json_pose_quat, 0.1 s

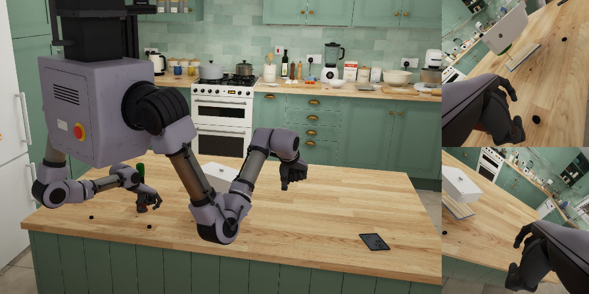R 500 -300 313, 0 0 -100, 97 26 0, 17, tips 15 24 108, 23 69 110, 5 44 74, -11 40 66, -27 37 59. L 359 271 68, 0 -1 -100, -100 10 0, 17, tips 15 -24 109, 23 -68 110, 5 -44 74, -11 -40 66, -27 -37 59. Base. Camera -597 -984 901, 70 63 -33, 67 -74 1
{"right": {"position": [0.500, -0.300, 0.313], "rotation": [0.001, 0.609, 0.793, 0.000], "gripper": 0.017, "thumb": [0.015, 0.024, 0.108], "index": [0.023, 0.069, 0.110], "middle": [0.005, 0.044, 0.074], "ring": [-0.011, 0.040, 0.066], "little": [-0.027, 0.037, 0.059]}, "left": {"position": [0.359, 0.271, 0.068], "rotation": [0.003, 0.671, -0.741, 0.003], "gripper": 0.017, "thumb": [0.015, -0.024, 0.109], "index": [0.023, -0.068, 0.110], "middle": [0.005, -0.044, 0.074], "ring": [-0.011, -0.040, 0.066], "little": [-0.027, -0.037, 0.059]}, "base": [0.000, 0.000, 0.000]}

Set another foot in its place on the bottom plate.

{"right": {"index": [0.023, 0.068, 0.110], "ring": [-0.011, 0.040, 0.065]}, "left": {"position": [0.353, 0.272, 0.043], "rotation": [0.002, 0.674, -0.739, 0.002]}}
